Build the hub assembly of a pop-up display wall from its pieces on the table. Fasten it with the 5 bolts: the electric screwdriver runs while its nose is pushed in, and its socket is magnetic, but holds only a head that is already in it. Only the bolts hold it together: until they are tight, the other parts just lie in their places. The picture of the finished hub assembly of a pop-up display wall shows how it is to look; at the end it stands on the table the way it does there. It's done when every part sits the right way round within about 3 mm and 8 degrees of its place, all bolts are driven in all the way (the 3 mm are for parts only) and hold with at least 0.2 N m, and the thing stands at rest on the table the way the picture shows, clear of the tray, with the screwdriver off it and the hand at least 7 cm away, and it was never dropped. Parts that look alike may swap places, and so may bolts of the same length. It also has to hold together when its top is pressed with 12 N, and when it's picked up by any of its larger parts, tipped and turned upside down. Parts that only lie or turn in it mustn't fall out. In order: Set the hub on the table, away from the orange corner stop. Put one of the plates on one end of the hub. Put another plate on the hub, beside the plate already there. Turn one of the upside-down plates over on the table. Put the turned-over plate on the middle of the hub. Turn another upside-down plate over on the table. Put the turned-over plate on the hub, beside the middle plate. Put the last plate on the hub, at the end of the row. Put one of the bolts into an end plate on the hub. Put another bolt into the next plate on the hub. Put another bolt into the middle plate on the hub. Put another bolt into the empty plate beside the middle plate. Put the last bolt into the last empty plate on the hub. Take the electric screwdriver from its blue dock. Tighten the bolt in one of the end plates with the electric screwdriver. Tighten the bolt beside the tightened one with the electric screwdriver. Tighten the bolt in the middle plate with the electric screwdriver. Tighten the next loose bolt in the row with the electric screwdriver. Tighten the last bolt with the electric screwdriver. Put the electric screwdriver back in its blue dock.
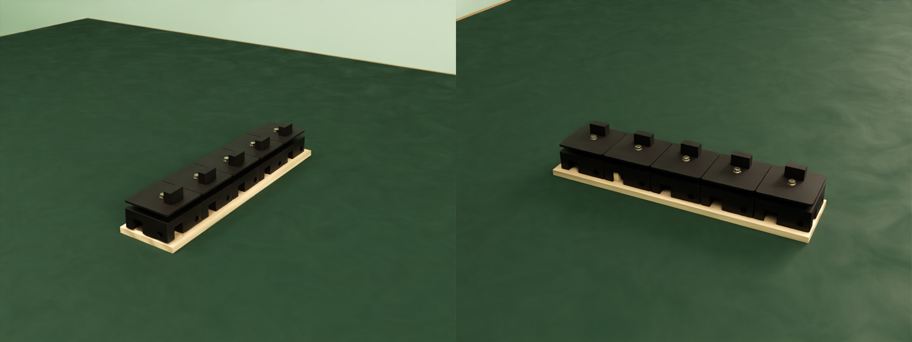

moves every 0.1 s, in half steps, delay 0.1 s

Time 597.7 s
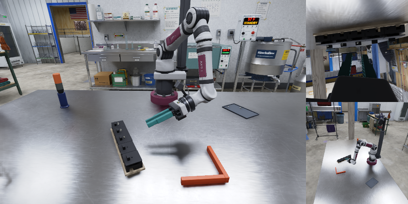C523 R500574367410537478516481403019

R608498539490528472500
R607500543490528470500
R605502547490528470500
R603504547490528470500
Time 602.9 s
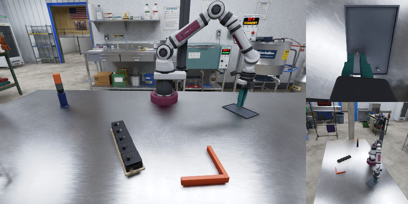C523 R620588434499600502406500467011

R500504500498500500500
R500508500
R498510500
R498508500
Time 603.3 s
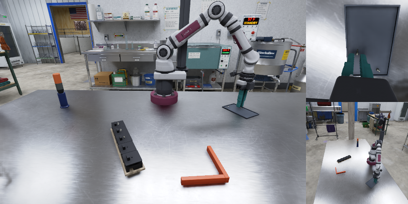C523 R620589434499600502406500467011

R500508500
R500506500
R500506500
R498506500
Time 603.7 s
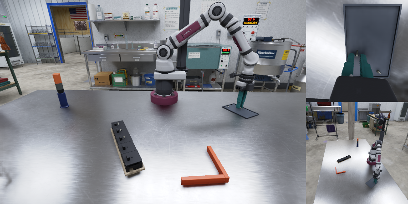C523 R620591434499600502406500467011

R500506500
R500506500
R500500500
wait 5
R500500500500500500489
hold
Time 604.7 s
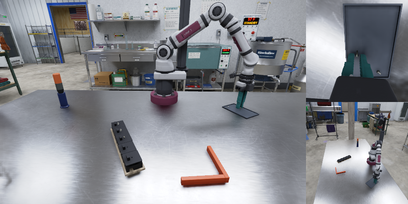C523 R620591434499600502406500467011

hold
hold
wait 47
R498494498
R496478497
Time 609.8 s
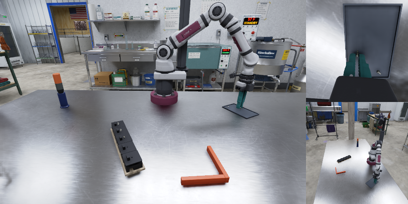C523 R620591434499600502406500467006

R487466490501496504500
R465462473504488513500
R442464456507482519500
R423472445509478523500
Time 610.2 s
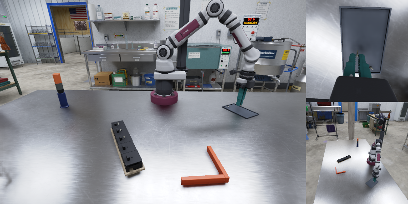C523 R615584430494600504408496462006

R415478440510476528500
R412482439510476530500
R407484441510474530500
R408484439508474527500
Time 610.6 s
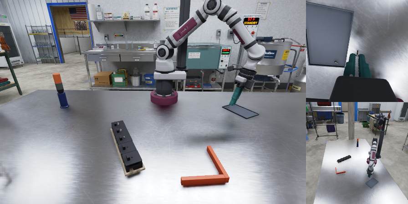C523 R600579419478597509416486448006

R406486436508474527500
R404486436510474530500
R404486438510474530500
R405488440508474529500
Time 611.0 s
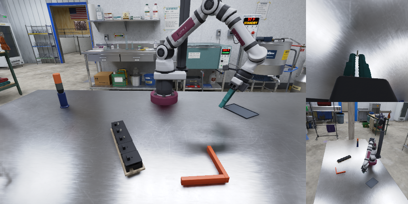C523 R580576406459590511431477432006

R405490442508472529500
R405490442510472530500
R405490440510472530500
R406492436508474529500
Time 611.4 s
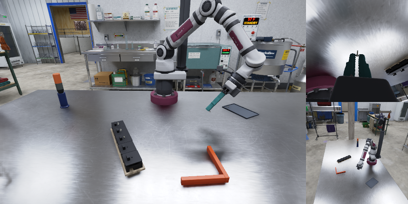C523 R558574393438578508453471417006

R406492436508474527500
R406492438510472528500
R407494441510472528500
R409496441508472527500
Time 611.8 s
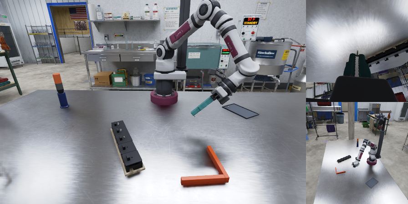C523 R538572380424565501475471408006

R409498441508472527500
R409498443510472530500
R407496445510472530500
R409498445508472527500
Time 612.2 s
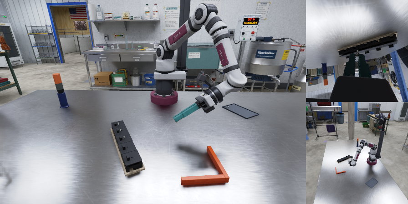C523 R521572370414551492495475403006

R409500445509472525500
R407500445510472528500
R406502447510472528500
R408504447509472525500
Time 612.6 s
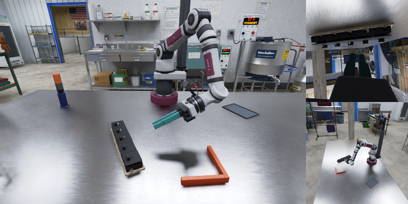C523 R498572357409533477520486403006

R418508452509474523500
R435516463507480519500
R455524476504486513500
R478528487501492506500
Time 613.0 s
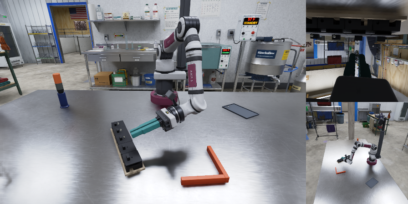C523 R484574349409522465535495406006

R493528495
R500520498
hold
R500502500
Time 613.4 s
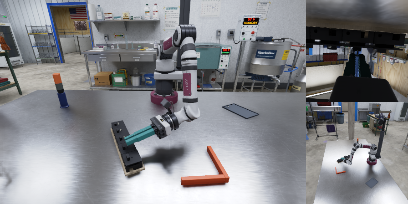C523 R481579348409520462538497407006

hold
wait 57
R498502502
R498504502
R498506502
